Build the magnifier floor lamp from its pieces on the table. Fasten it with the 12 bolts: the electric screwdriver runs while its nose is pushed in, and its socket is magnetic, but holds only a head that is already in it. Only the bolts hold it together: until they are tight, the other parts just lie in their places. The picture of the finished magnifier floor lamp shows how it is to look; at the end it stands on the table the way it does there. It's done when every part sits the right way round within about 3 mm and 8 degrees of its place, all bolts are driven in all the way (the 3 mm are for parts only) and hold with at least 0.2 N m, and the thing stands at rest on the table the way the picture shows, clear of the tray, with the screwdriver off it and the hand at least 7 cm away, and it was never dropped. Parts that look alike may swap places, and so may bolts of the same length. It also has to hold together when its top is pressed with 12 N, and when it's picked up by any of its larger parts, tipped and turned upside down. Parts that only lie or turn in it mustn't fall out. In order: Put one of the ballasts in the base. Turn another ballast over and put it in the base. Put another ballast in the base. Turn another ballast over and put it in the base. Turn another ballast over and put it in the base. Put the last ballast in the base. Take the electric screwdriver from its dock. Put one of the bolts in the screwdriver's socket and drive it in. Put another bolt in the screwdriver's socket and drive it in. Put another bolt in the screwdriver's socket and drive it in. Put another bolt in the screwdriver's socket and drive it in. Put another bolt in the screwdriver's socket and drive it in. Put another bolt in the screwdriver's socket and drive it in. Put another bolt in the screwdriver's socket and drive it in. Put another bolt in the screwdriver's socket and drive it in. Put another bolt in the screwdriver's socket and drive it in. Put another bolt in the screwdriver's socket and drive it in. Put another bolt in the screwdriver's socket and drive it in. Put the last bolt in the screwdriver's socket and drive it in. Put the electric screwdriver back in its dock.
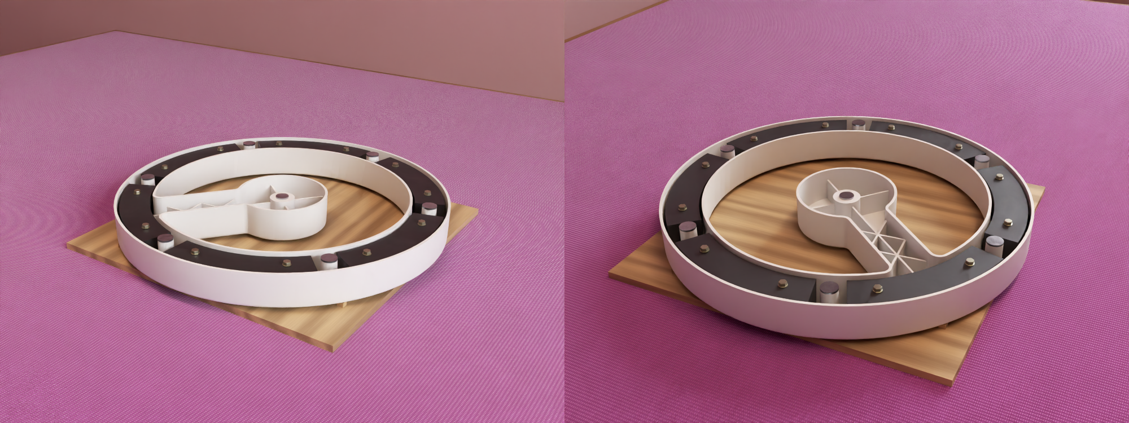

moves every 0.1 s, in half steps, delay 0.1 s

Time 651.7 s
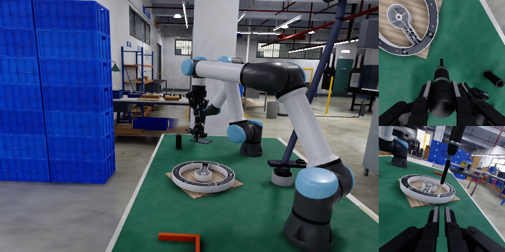C513 R515602628498511401406465498008 L513561586500600501424499566029

R495512574522450542500 L514544415
R495514574522450542500 L512544433
R495518572522452542500 L508540457
R497520574522452542500 L504532476
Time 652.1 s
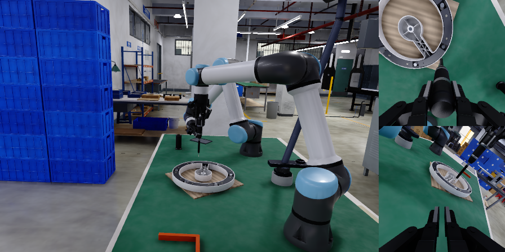C513 R514605644525531408428442461008 L515571571500600501424499565029

R501518576524452542500 L503522488
R499516576524452542500 L500510496
R497516574524452542500
R495516576524450542500
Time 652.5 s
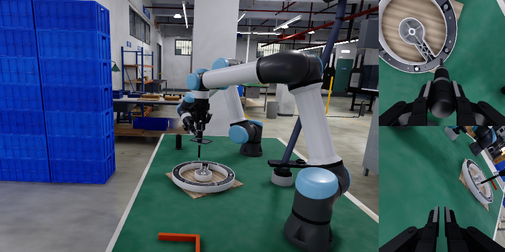C513 R514609659540553425462435434008 L515575570500600500424499565029

R495516578524450542500
R493516578524452542500
R493514576526452543500
R493512576526452543500
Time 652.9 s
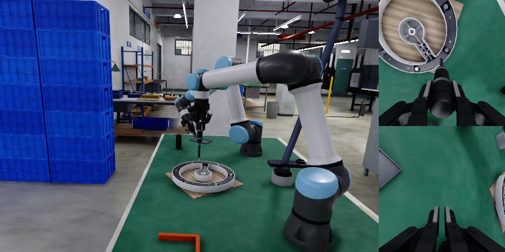C513 R512613678541579454514445418008 L515575570500600500424500565029

R493510576526452543500
R493510576526452545500
R491512577526450545500
R489518573524452542500
